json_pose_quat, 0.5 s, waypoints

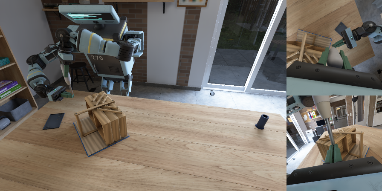R 518 -42 948, 1 100 -3, 100 -1 1, 2. L 522 -36 1098, 20 -16 -97, -65 -76 0, 33. Base. Camera 1211 565 1468, -82 -18 -54, -21 98 0
{"right": {"position": [0.518, -0.042, 0.948], "rotation": [0.489, -0.508, -0.507, -0.496], "gripper": 0.002}, "left": {"position": [0.522, -0.036, 1.098], "rotation": [0.043, 0.931, -0.343, 0.121], "gripper": 0.033}, "base": [0.000, 0.000, 0.000]}

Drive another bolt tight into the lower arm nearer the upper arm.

{"right": {"position": [0.518, -0.043, 0.949], "rotation": [0.488, -0.508, -0.509, -0.494], "gripper": 0.025}, "left": {"position": [0.522, -0.037, 1.098], "rotation": [0.045, 0.930, -0.344, 0.122], "gripper": 0.000}}
